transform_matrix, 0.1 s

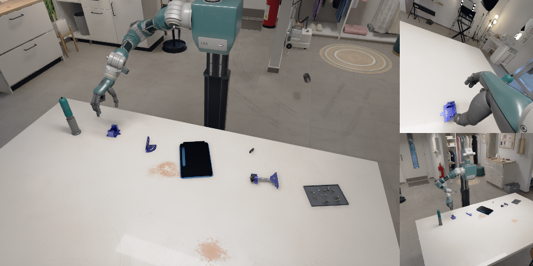R 396 -415 159, 21 14 -97, 88 -46 12, 76, tips 15 2 124, 23 93 125, 6 92 125, -10 40 66, -21 39 60. Base. Camera 1220 302 886, -71 -22 -66, -30 95 0
matrix: 0.432 0.878 0.207 0.396 0.876 -0.463 0.137 -0.415 0.216 0.122 -0.969 0.159; gripper: 0.076; thumb: 0.015 0.002 0.124; index: 0.023 0.093 0.125; middle: 0.006 0.092 0.125; ring: -0.010 0.040 0.066; little: -0.021 0.039 0.060
base: 0.000 0.000 0.000

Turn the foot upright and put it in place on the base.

matrix: 0.297 0.943 0.148 0.399 0.943 -0.314 0.112 -0.415 0.153 0.107 -0.983 0.149; thumb: 0.015 0.001 0.124; middle: 0.006 0.093 0.125
